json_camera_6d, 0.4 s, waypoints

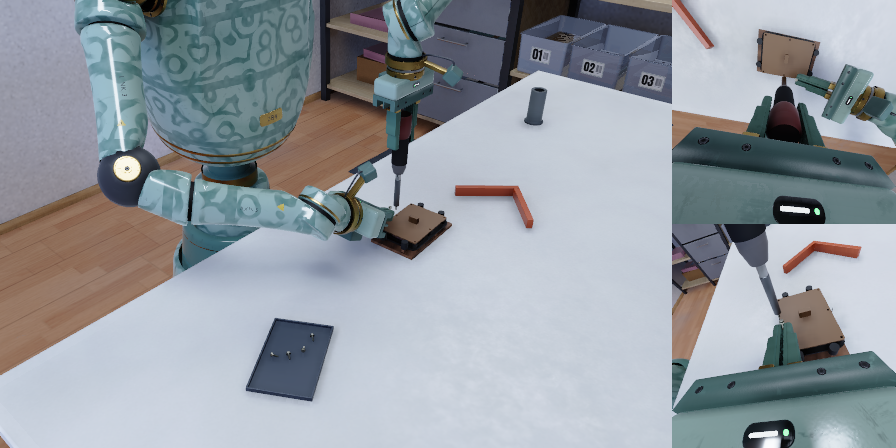R 92 -18 1172, 59 -1 81, 75 37 -55, 2. L 115 -153 1124, -1 83 56, -67 41 -62, 34. Base. Camera 1446, 0 -83 -55
{"right": {"position": [0.092, -0.018, 1.172], "rotation": [0.296, -0.929, -0.223, 0.751, 0.371, -0.547], "gripper": 0.002}, "left": {"position": [0.115, -0.153, 1.124], "rotation": [0.744, 0.376, -0.552, -0.668, 0.412, -0.620], "gripper": 0.034}, "base": [0.000, 0.000, 0.000]}

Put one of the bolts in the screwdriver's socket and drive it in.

{"right": {"position": [0.095, -0.014, 1.180], "rotation": [0.289, -0.930, -0.226, 0.751, 0.366, -0.549], "gripper": 0.000}, "left": {"position": [0.115, -0.153, 1.123], "rotation": [0.744, 0.376, -0.552, -0.668, 0.412, -0.620], "gripper": 0.025}, "base": [0.000, 0.000, 0.000]}
